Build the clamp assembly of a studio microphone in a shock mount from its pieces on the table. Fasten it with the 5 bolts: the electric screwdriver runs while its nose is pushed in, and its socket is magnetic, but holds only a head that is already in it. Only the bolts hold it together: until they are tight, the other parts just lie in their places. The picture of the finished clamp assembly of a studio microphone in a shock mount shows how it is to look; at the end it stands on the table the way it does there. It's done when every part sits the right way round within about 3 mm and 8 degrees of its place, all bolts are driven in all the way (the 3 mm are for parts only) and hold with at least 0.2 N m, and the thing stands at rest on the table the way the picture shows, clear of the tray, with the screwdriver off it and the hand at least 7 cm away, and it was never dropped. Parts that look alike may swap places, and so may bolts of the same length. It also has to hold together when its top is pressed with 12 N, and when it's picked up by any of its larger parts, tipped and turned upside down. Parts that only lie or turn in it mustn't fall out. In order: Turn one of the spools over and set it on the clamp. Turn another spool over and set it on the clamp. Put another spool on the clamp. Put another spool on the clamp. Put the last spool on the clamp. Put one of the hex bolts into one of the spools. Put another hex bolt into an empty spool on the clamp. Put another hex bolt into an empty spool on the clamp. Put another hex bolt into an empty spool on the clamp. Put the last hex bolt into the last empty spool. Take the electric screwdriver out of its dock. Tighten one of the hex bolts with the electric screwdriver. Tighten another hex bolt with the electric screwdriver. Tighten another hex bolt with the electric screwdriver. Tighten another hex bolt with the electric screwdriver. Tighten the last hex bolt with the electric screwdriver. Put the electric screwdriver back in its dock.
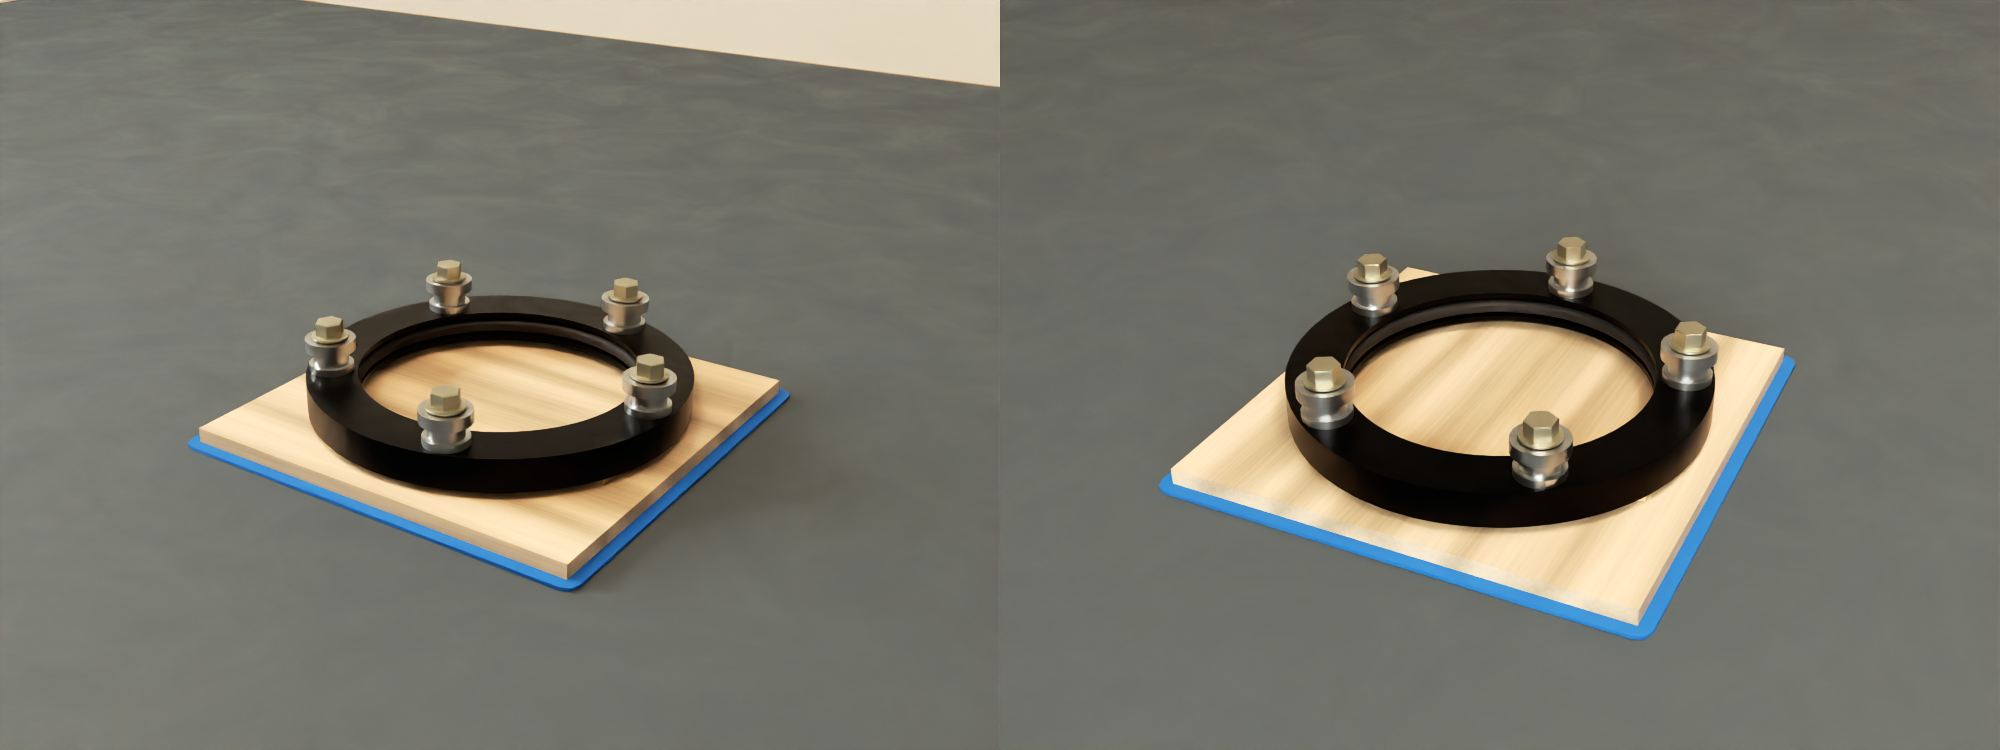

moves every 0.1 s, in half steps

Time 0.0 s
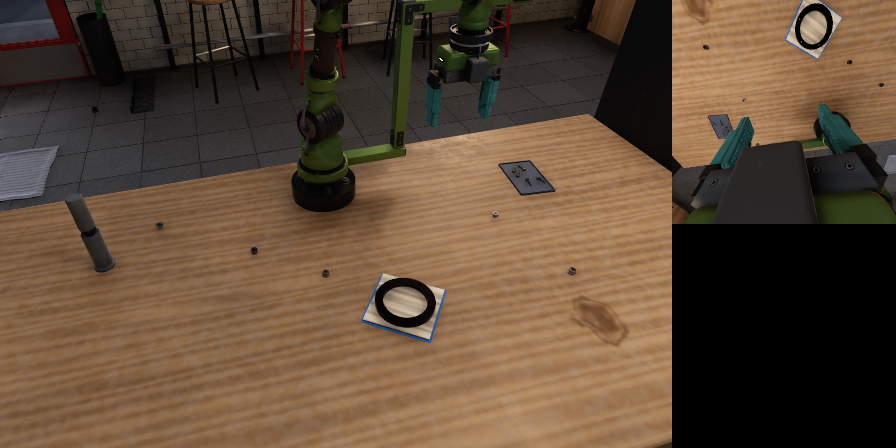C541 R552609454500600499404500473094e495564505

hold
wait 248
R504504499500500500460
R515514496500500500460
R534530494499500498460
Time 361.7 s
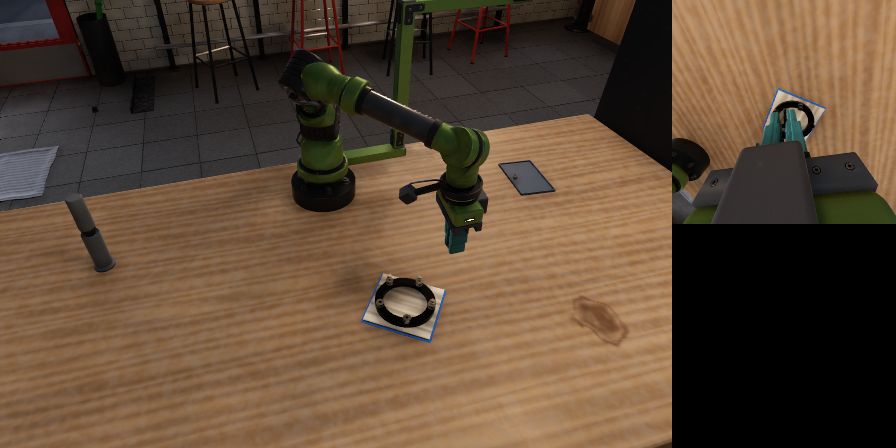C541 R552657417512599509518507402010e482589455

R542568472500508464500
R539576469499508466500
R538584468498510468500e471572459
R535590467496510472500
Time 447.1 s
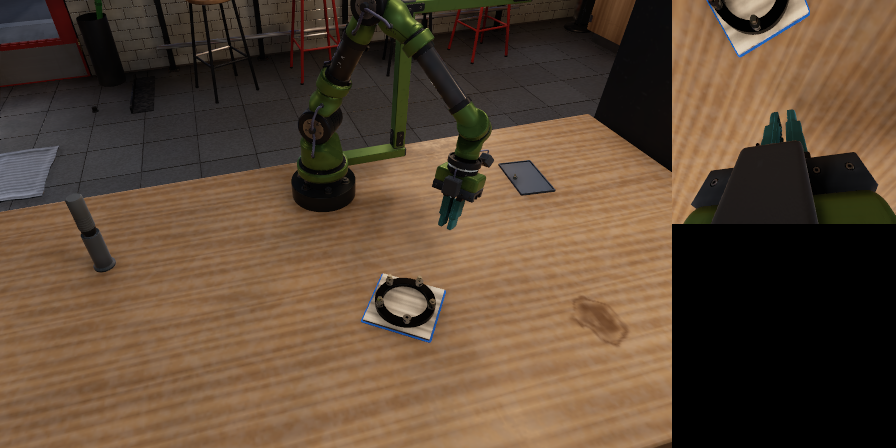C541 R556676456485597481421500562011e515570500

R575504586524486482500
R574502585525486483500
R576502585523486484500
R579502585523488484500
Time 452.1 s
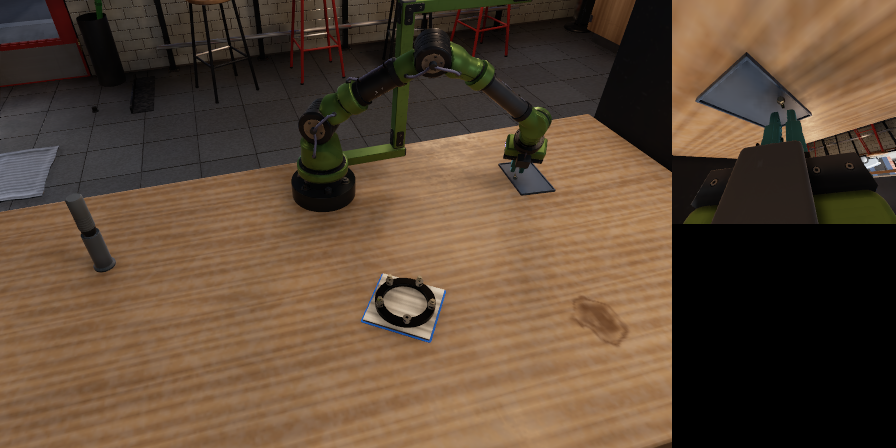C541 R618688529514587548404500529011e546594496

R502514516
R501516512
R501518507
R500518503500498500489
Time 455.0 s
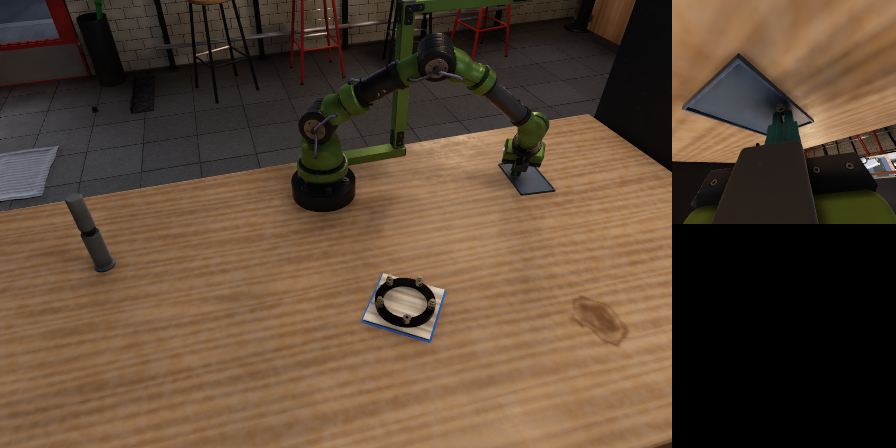C541 R618692531514587548404500528004e548597497

R498464497e483482485
R489456486
R477458467502498499500
R463468445502496499500
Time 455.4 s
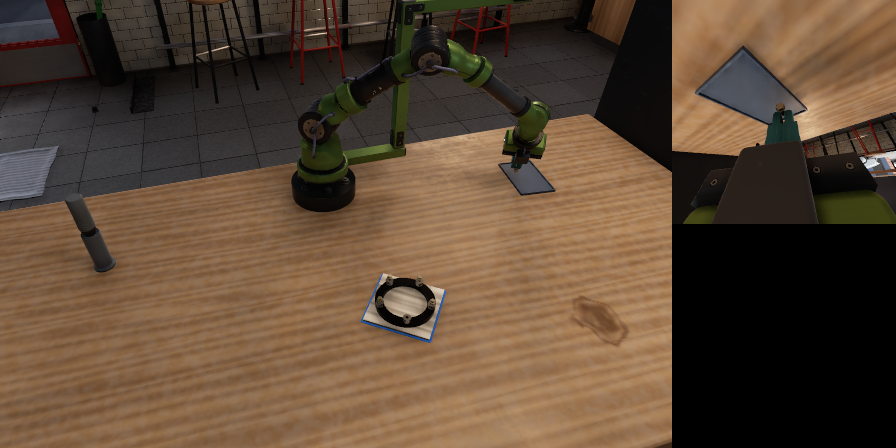C541 R615684528514587548404501528004e543592494

R451480427500494500500
R445490419500492500500
R442494419501492502500
R439496418500494503500
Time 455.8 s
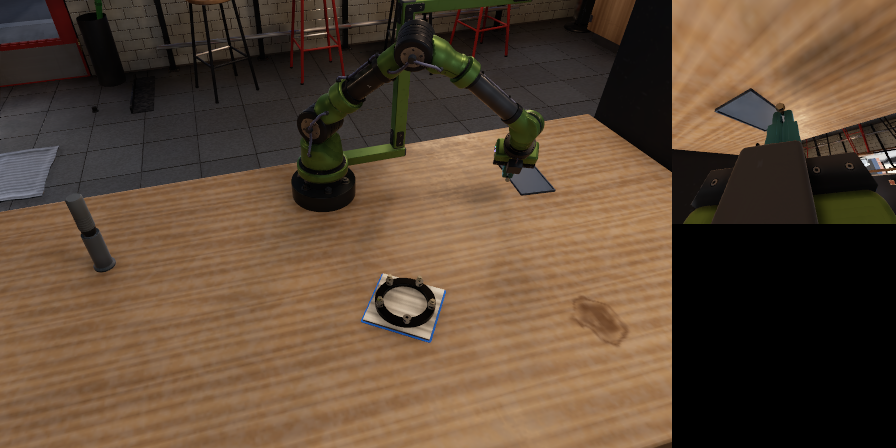C541 R604681511512586549403501523004e534586486

R436498418498494501500
R438502417500492500500
R440502417500492500500
R440504417498492501500
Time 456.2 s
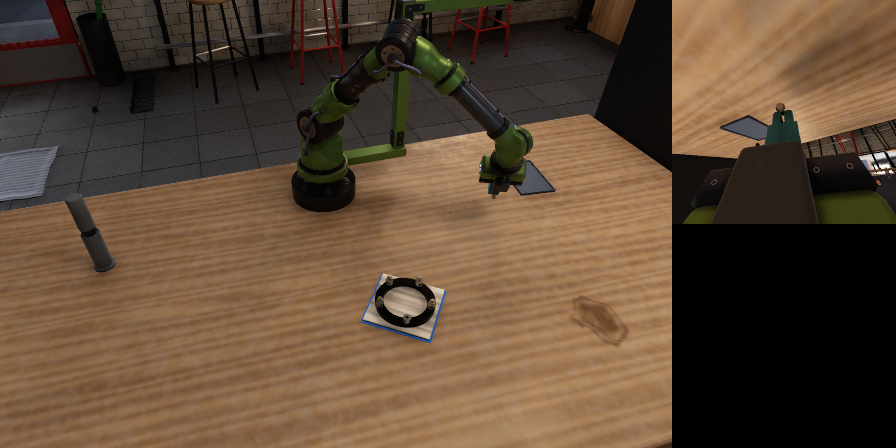C541 R590681493510586549402501518004e525583479

R439506418498494501500
R438506417501494502500
R439504415501494502500
R439504415500494500500
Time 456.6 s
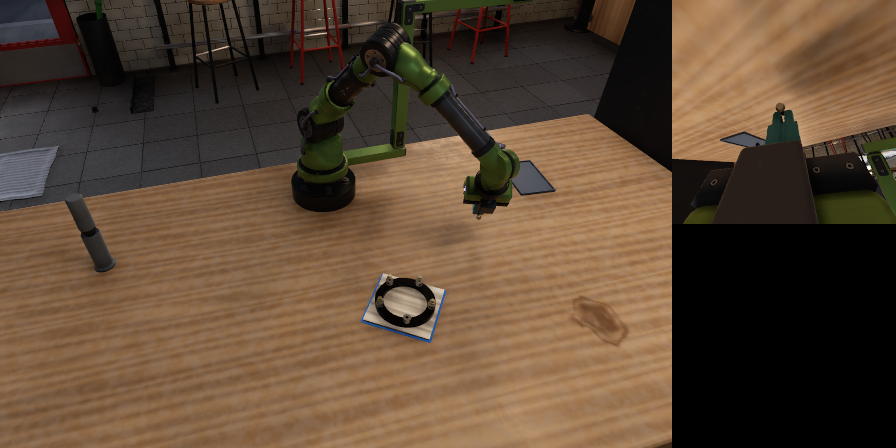C541 R579682477507586550401500514004e519584472

R439506418500492500500
R442512419500492500500
R450522430500494500500
R464534447
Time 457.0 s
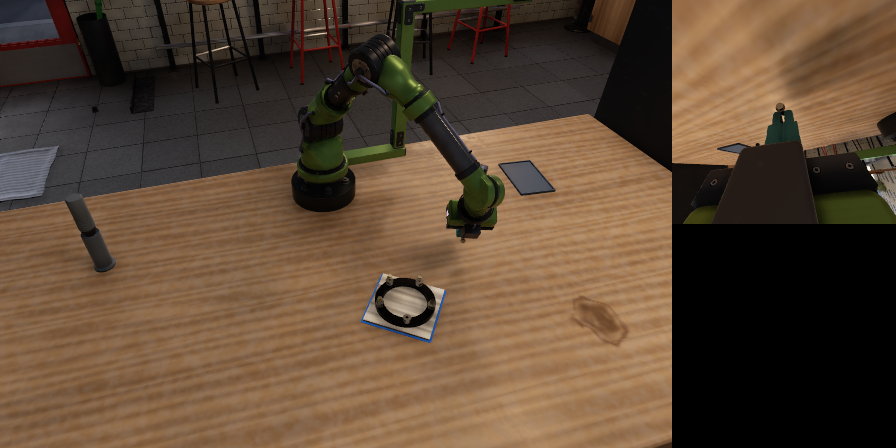C541 R565684458505586550400500508004e514586466

R477540467498498501500
R489536486
R496524495e499514486
R499512498
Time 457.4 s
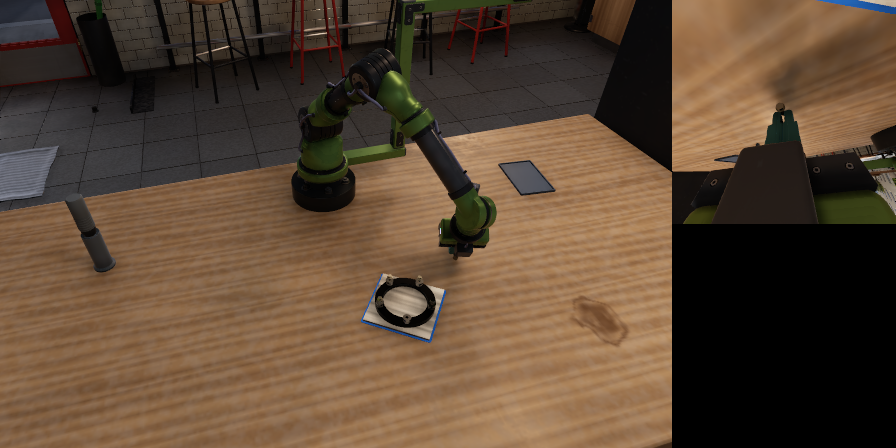C541 R562692454504587550400500507004e514591461

R500502500
hold
hold
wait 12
R501504502
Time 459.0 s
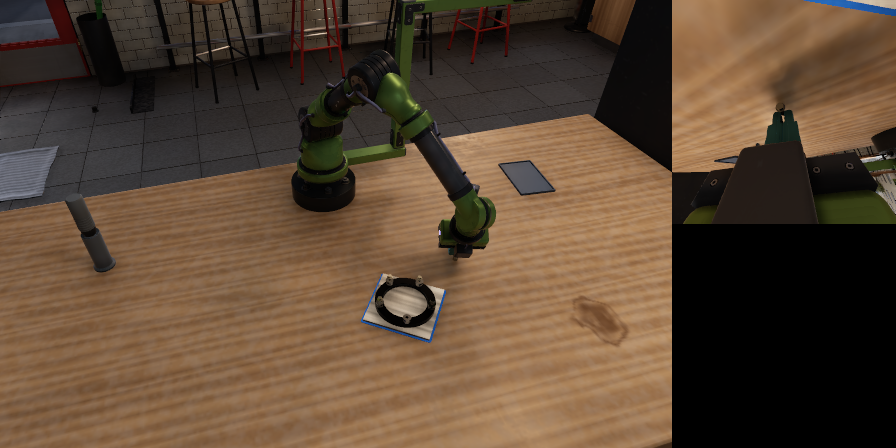C541 R562692454504587550400500508004e513591461

R501506502
hold
R500504500
hold
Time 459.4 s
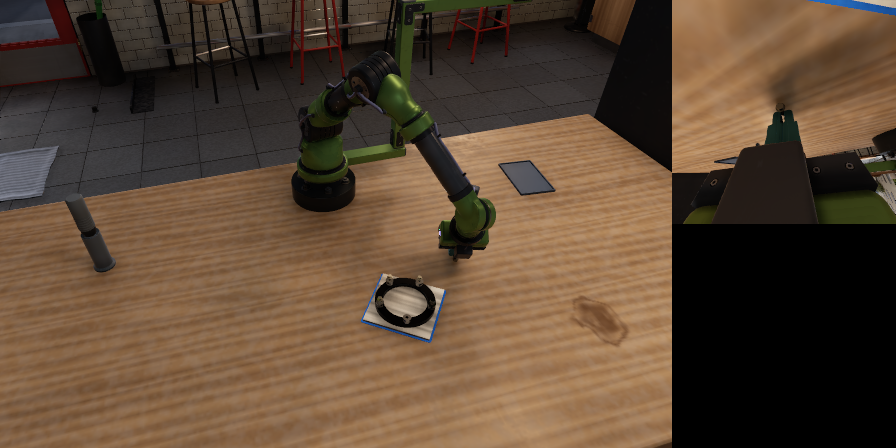C541 R562693454504587550400500508004e514591461

R500502500500500500514
R500502500500500500512
hold
hold
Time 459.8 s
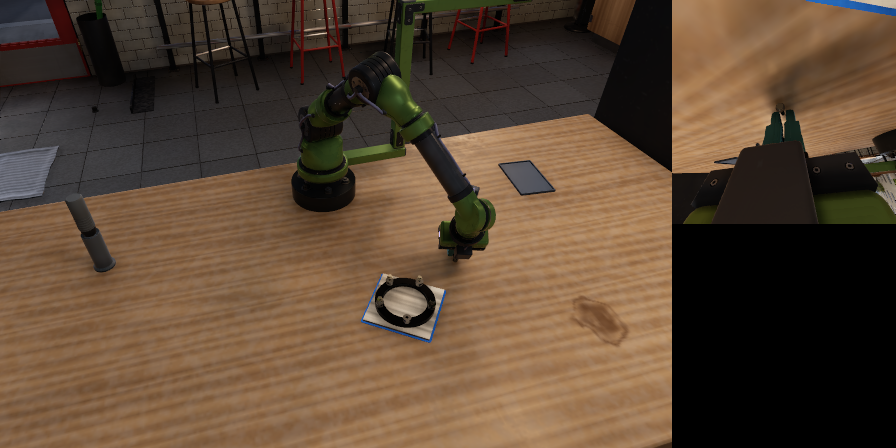C541 R562693454504587550400500508014e514591460

hold
hold
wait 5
Re510496510
hold
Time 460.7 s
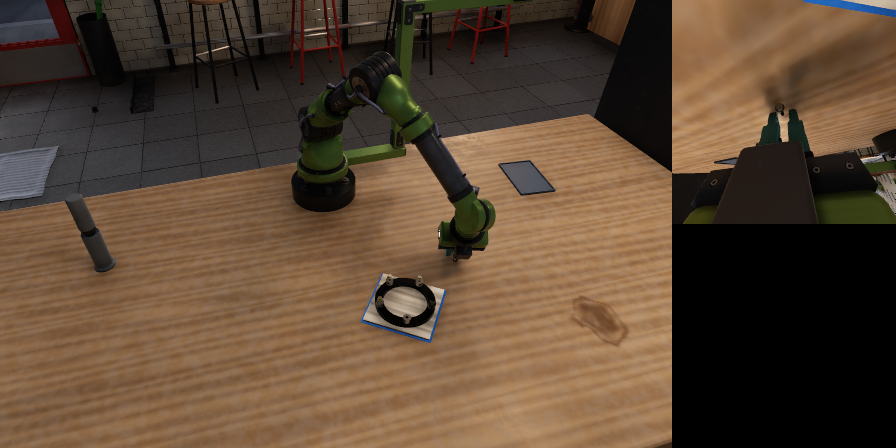C541 R562693454504587550400500508015e515591461

hold
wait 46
R501500502500500500505
R501494502
R501482502502500499500
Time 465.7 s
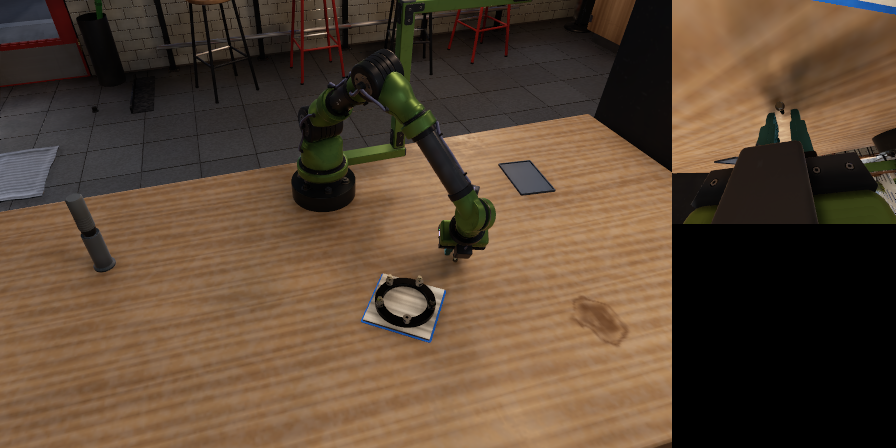C541 R562692454504587550400500508020e515591462

R501470494506502498500
R499464486512506499500
R499468476516508498500
R500476467519508498500
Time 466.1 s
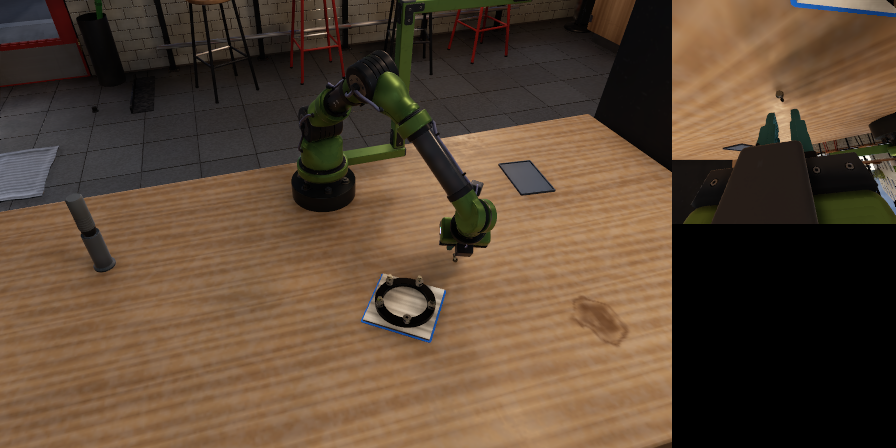C541 R562686451507583556401500511020e513591461

R497486467516508498500
R498498474513506497500
R498510484509504498500
R499518493506502501500
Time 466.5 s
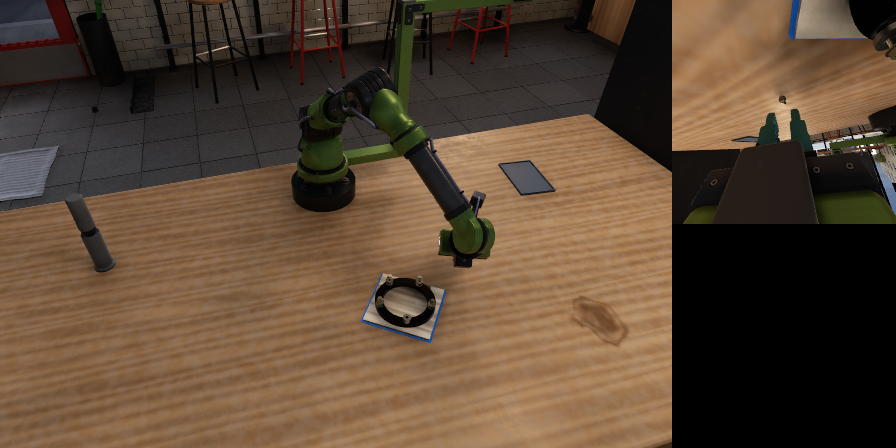C541 R561685445511576564401500516020e512596455

R500516497503502500500
hold
R500502500
hold
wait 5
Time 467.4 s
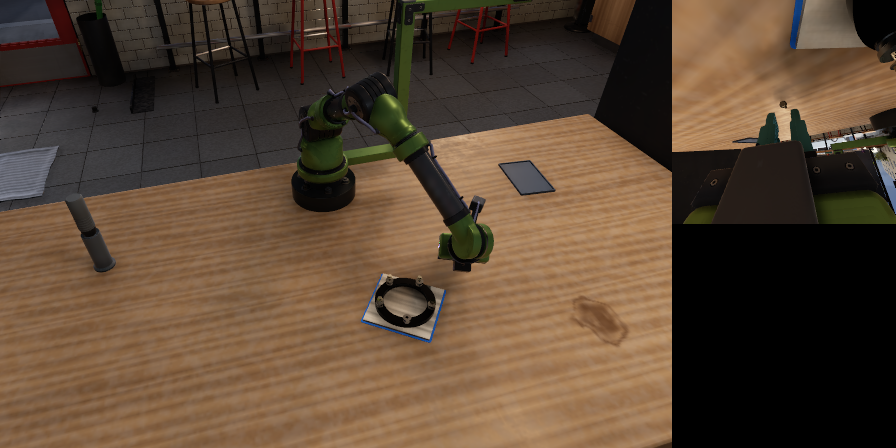C541 R561687445511576564401500517020e512598454

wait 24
R499504506500496500500
R501508514500490500500
R502512519502488499500
R501514517500490500500
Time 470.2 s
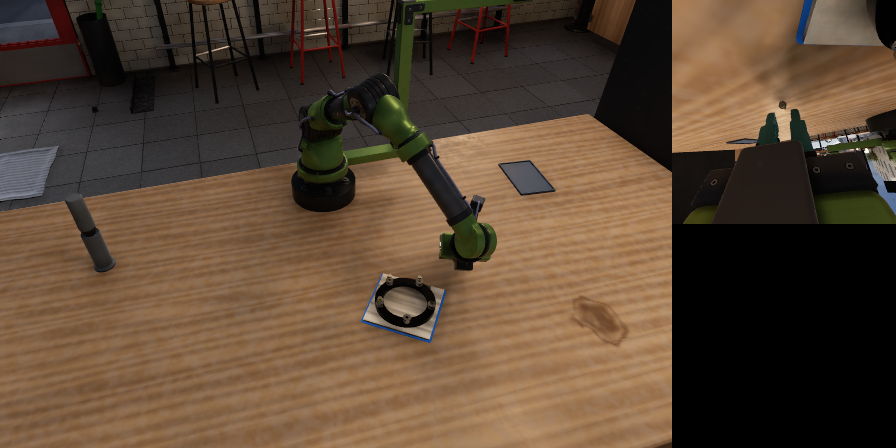C541 R561688448508575565401500511020e513599454

R500518510500494500500
R500522503500498500487
R500516500
R500506500
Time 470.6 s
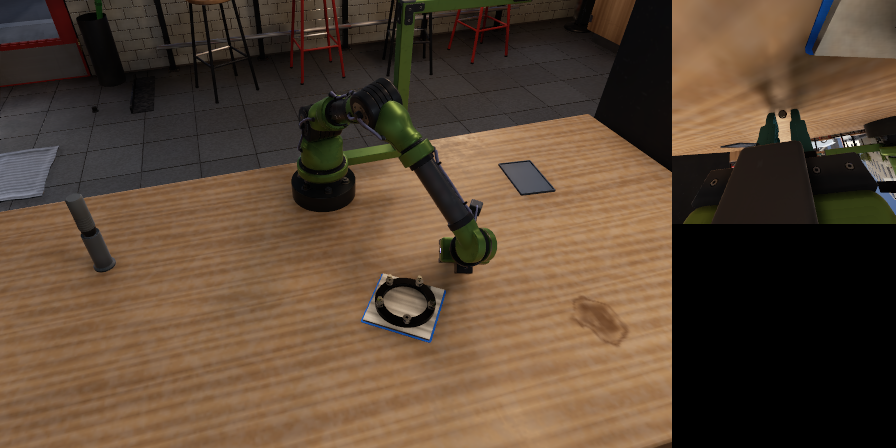C541 R561692449506575566400500508020e514601453

hold
hold
hold
R500500500500500500496
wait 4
Re509498505
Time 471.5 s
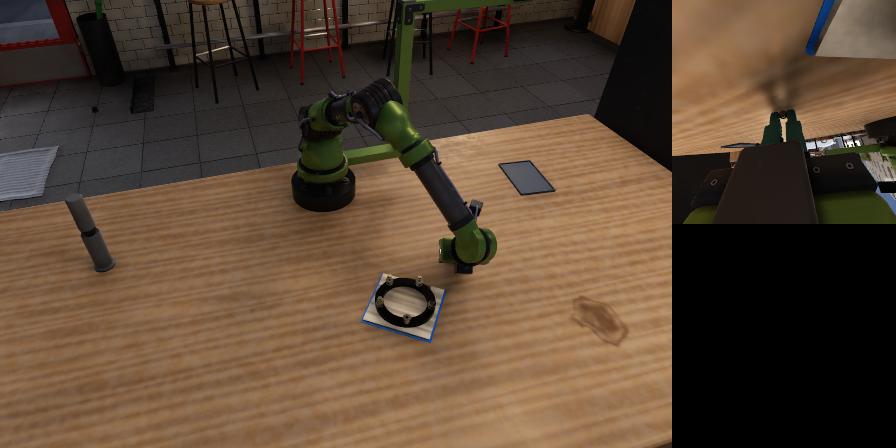C541 R561692449506575565400500509011e514601453

hold
hold
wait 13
R500486500
R498470501
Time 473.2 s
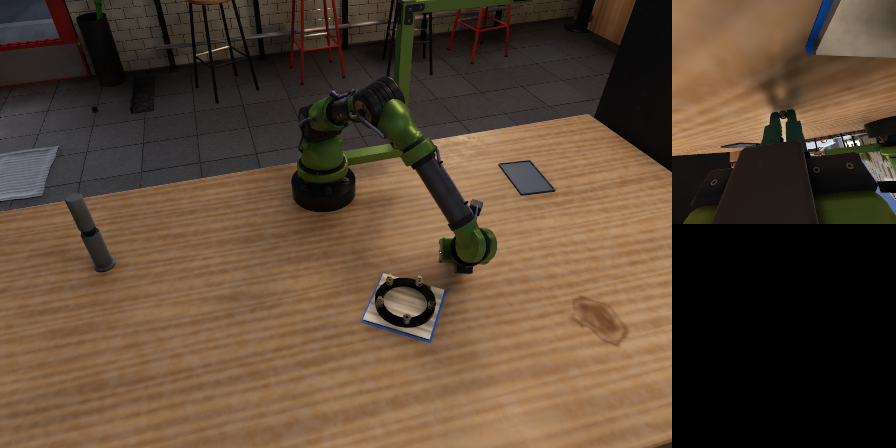C541 R561691449506575565400500509011e515600455

R495458494491502502500
R490454487482504504500
R484458477474506502500
R479468466470506503500
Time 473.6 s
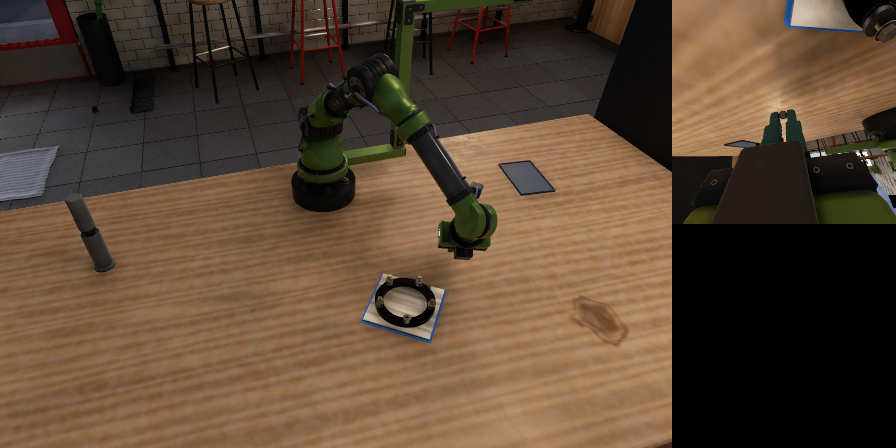C541 R559682446507583556401500511011e512590461

R474478460465506504500
R471488459464506505500
R470492458464508505500
R468490456465508507500
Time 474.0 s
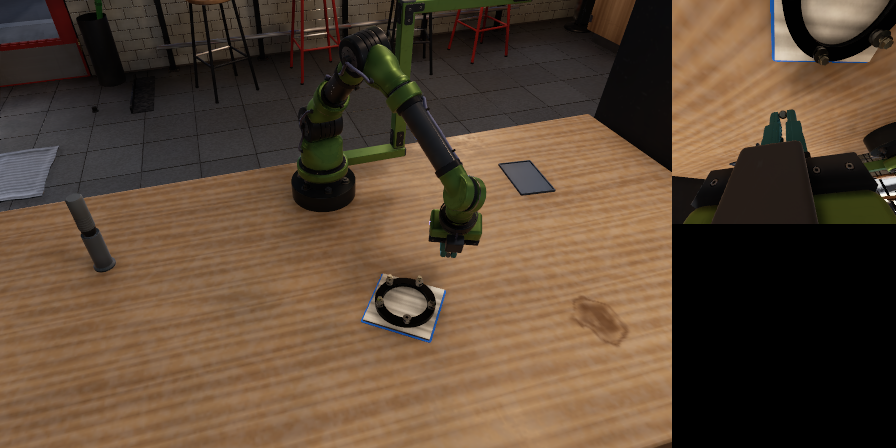C541 R554679438506593535401501516011e509581469

R468490456465508507500
R468492459465508507500
R468492456465506507500
R467492455465506510500
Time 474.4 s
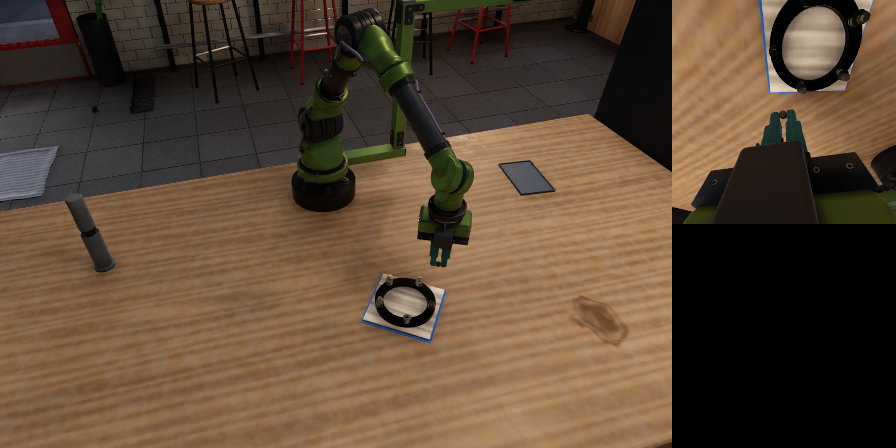C541 R547677429503600509402501521011e508576476

R468492456465508510500
R470492455465508510500
R470492455465508510500
R470494455466506509500
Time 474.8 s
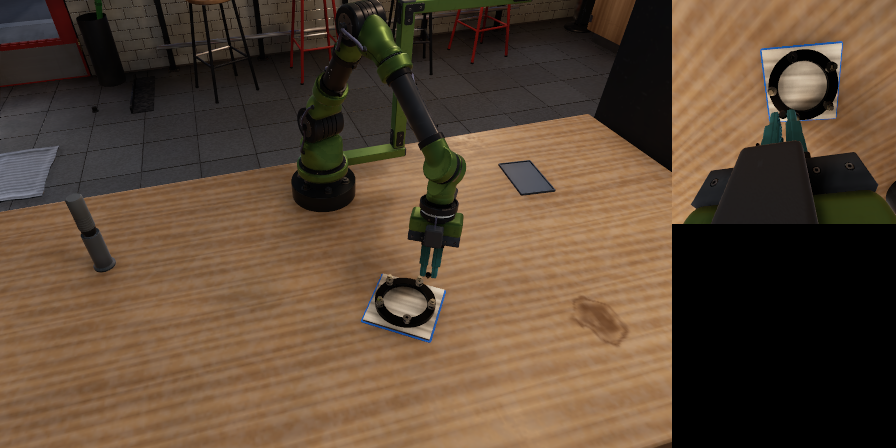C541 R540675418495598480404500527011e508573482

R468494456465506510500
R468494456466508511500
R468498456466508511500
R470508458466508511500
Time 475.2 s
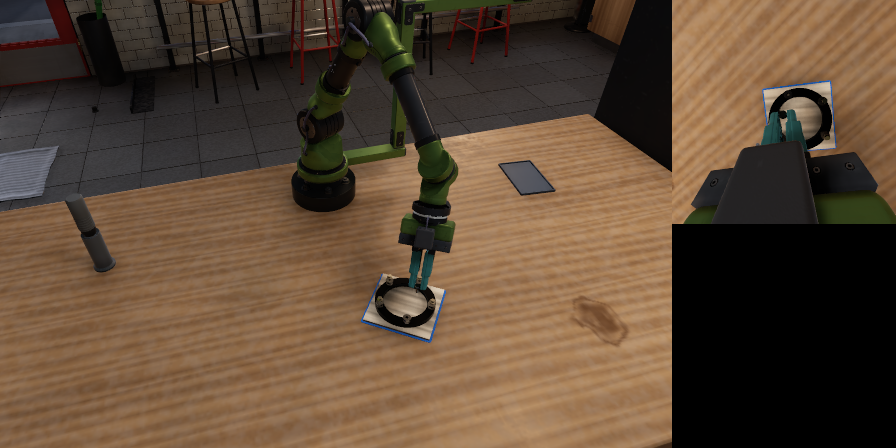C541 R533674408486589456405501532011e513573486

R476520466470506511500
R482532474475506510500
R489534486482504506500
R495530496
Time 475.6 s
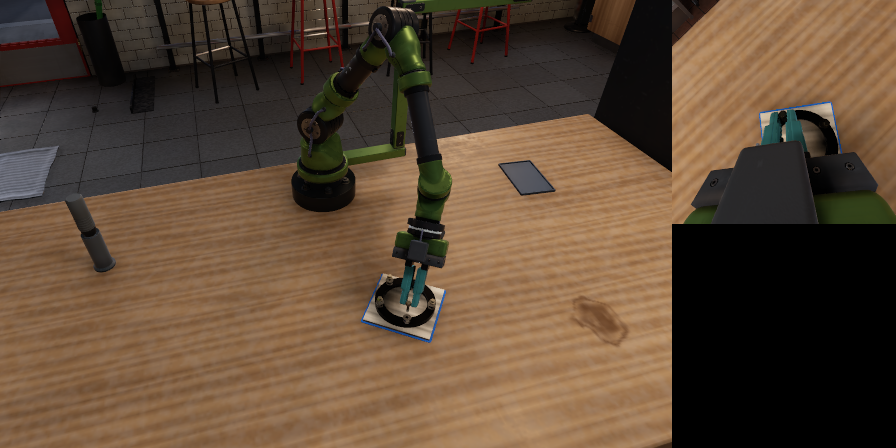C541 R529680403479578441406501535011e525579488

R499518498
R500506500
hold
hold
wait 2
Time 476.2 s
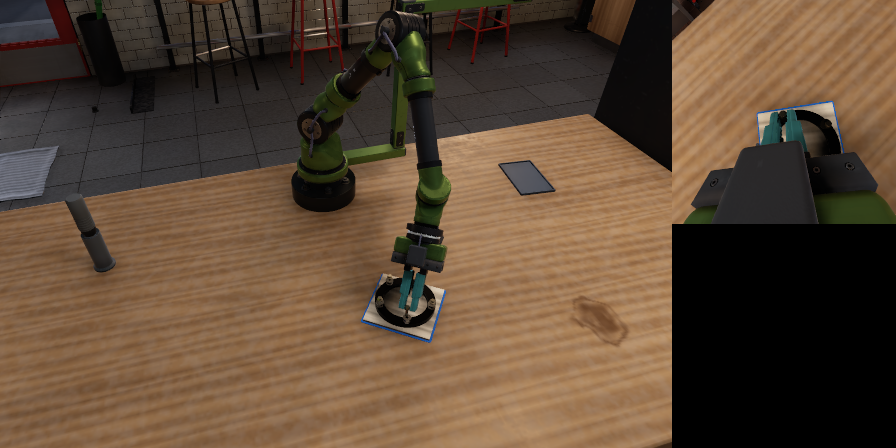C541 R529682403478578441407501535011e527581487

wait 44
R502502499
R502504499
R503504500
R503504500
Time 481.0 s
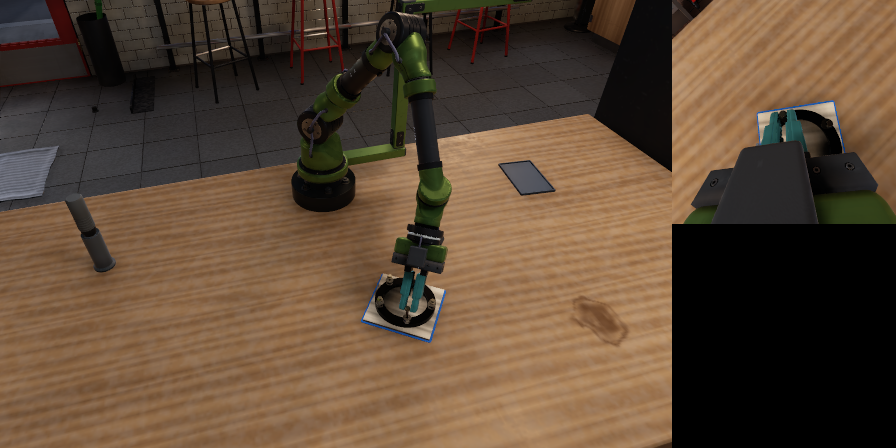C541 R529683403478578441407501535011e528581487

R500504500
hold
R500502500
hold
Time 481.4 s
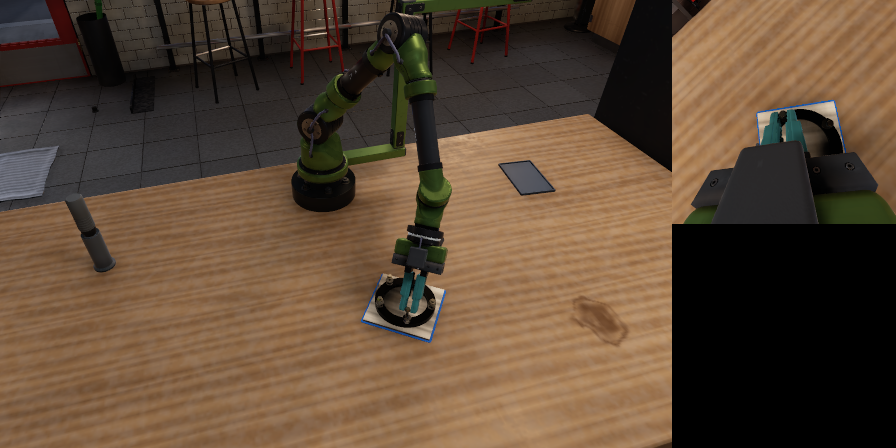C541 R529684403478578441407501535011e528581487

R500504500
R500504500
R500506500
R500506500
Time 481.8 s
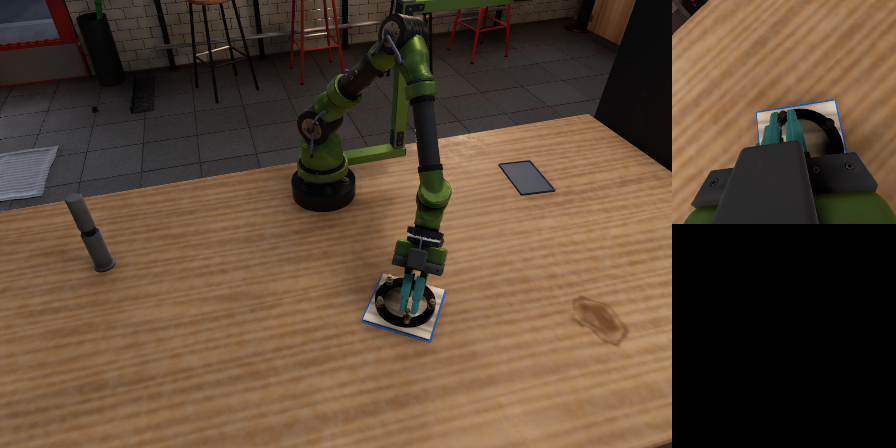C541 R529685403479578441407501535011e529582487

R500508500
R500508500
R499508498
R499506498
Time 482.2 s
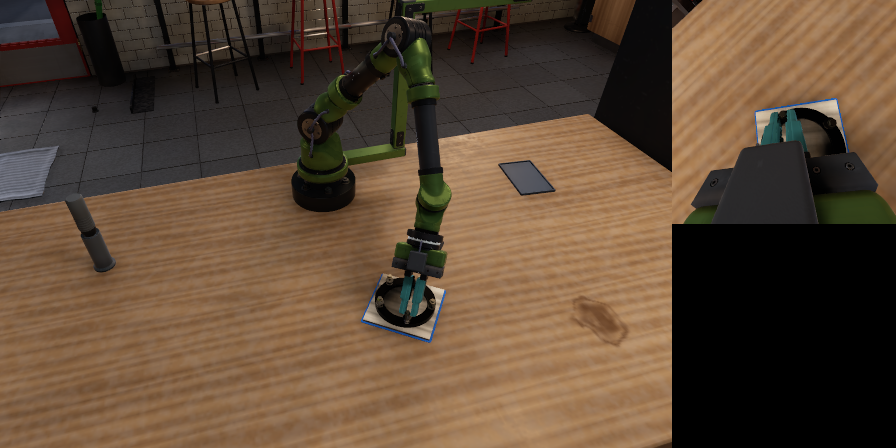C541 R529686403478578441406501535011e530583486

R500504500
hold
hold
hold
hold
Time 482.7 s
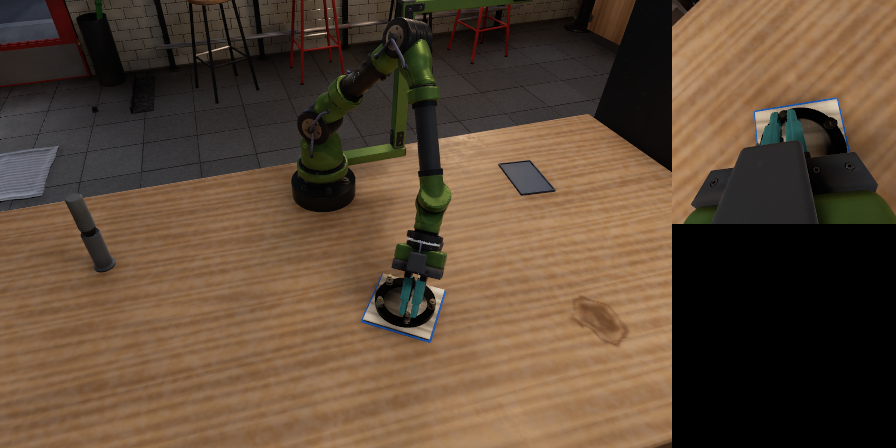C541 R529687403478578441406501535011e531584486

Re521510514
hold
hold
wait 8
R500500500500500500514
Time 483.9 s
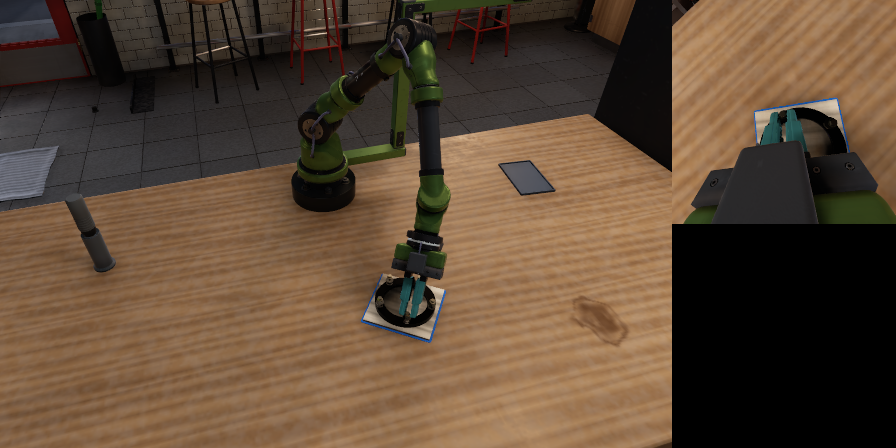C541 R529687403478578441407501535011e533585488

R500500500500500500509
hold
hold
hold
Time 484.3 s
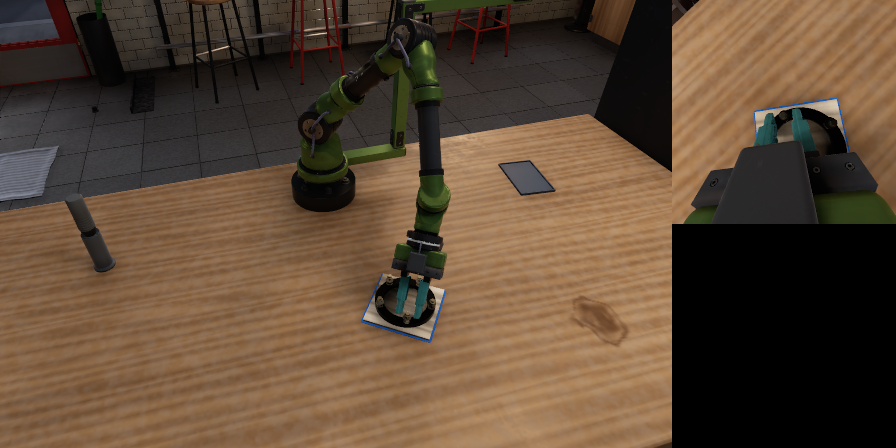C541 R529687403478578441407501535022e533585488

hold
hold
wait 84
R501494502500500500534
R502480506
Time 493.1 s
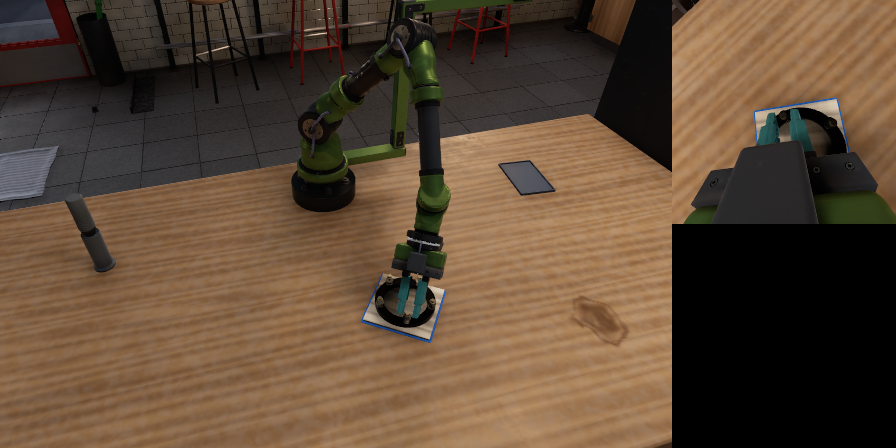C541 R529687403478578441407501536020e533585488

R497464510
R483450511502502499500
R462444507504508499500
R433446499506514498500
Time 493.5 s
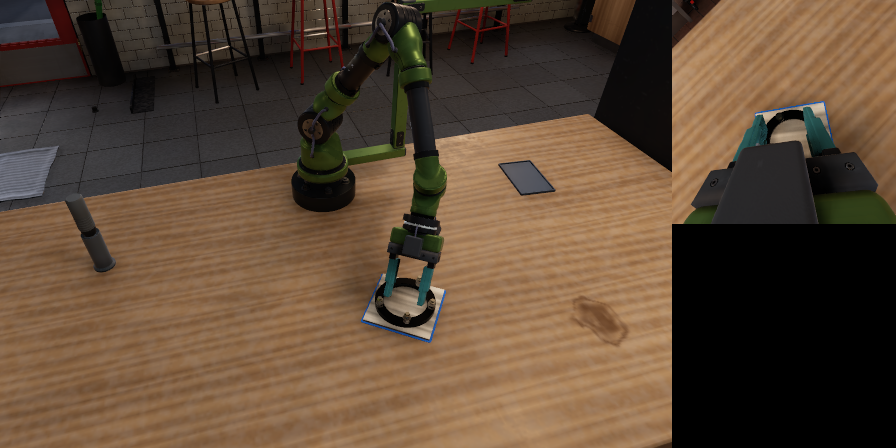C541 R526677405477579443407501538054e524577491

R411452490508518497500
R402460488508520497500
R399464487508520497500
R398466486509520495500
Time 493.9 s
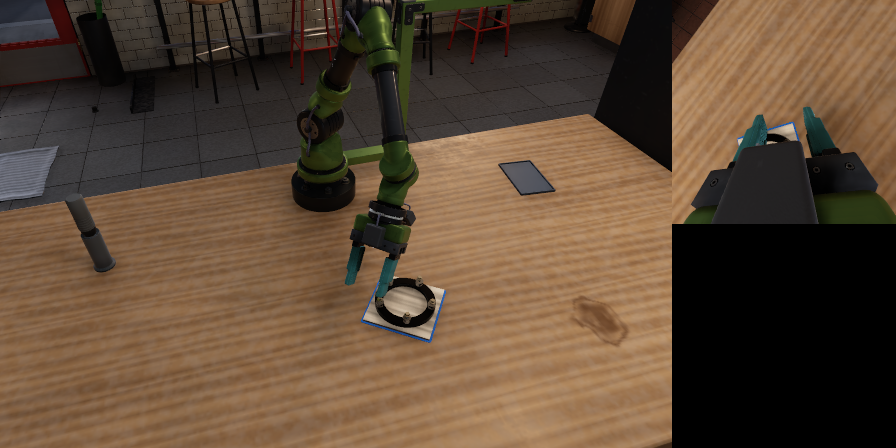C541 R508668403473582449413501549054e510571490

R398468486509522495500
R399472487508522494500
R396474490508520494500
R393474492506520495500
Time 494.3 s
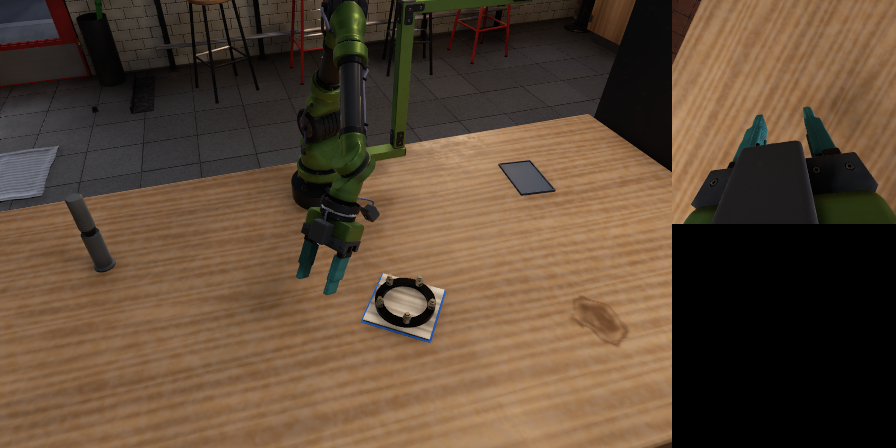C541 R483661400469587461423501563054e500569487

R394472497506520495500
R396474503508520494500
R397474507508520494500
R397472511506522495500
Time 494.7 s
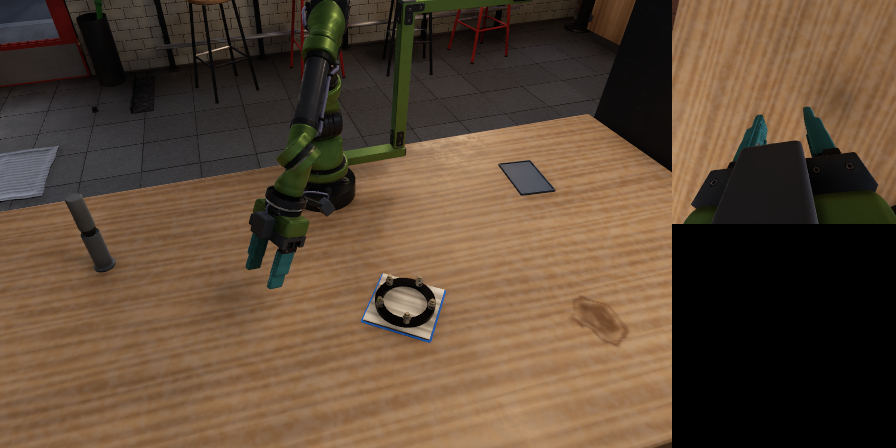C541 R460655400468590471433501574054e493569485

R399470513505522494500
R397472517505520494500
R396474523507520492500
R400474527507520492500
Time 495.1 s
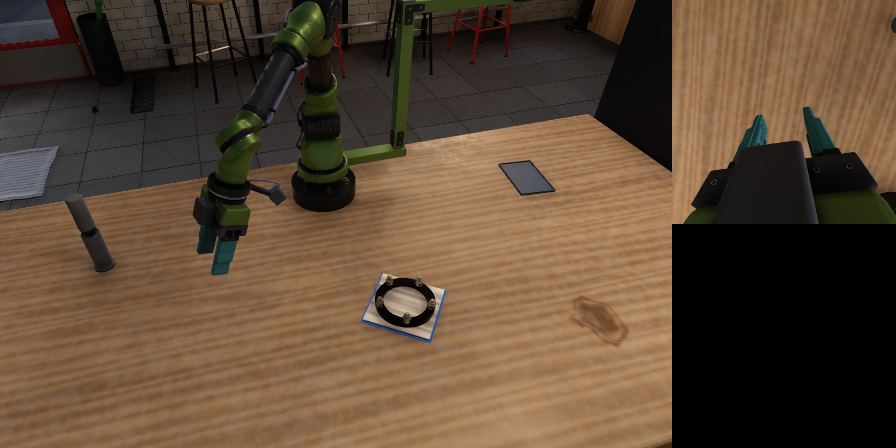C541 R437649404469593480446500584054e487570482

R403472532504520492500
R404472537504520492500
R404470539504522492500
R404470542504522492500
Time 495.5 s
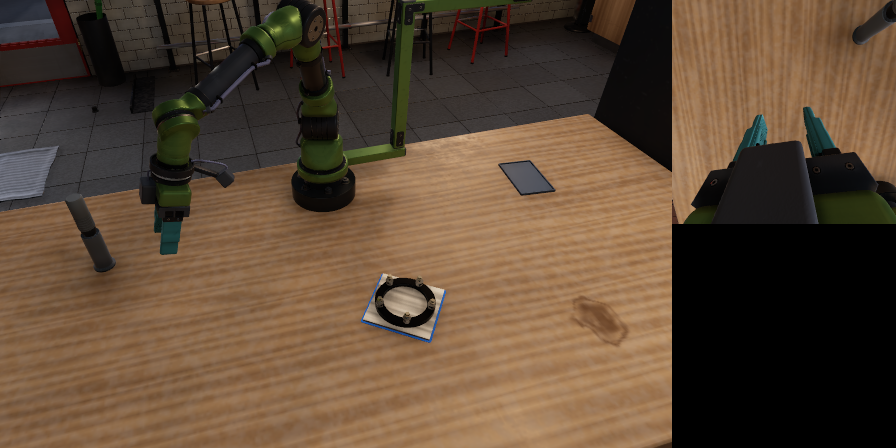C541 R417643412473595487460500592054e479572478

R405474544504520492500
R406476548504520492500
R411476552504520492500
R415476554501520492500
